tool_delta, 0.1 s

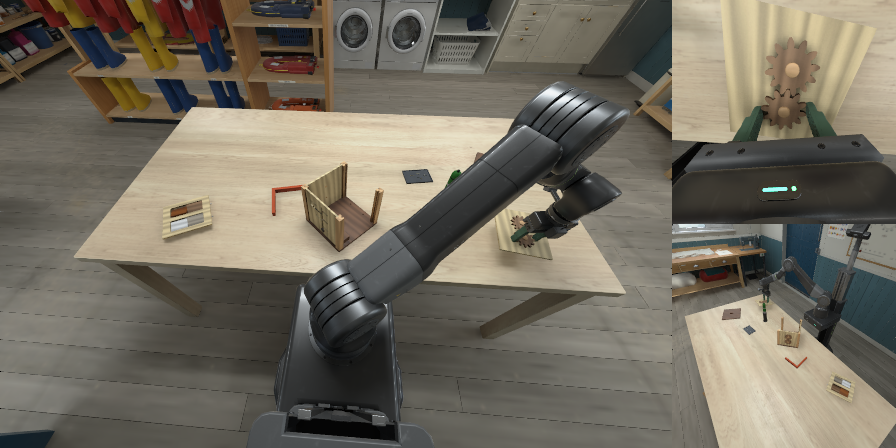R 601 658 430, -5 99 10, 100 4 6, 62. Base. Camera 742, 0 81 59, 100 0 0

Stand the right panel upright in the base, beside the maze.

R498458472505511493485 B500500500
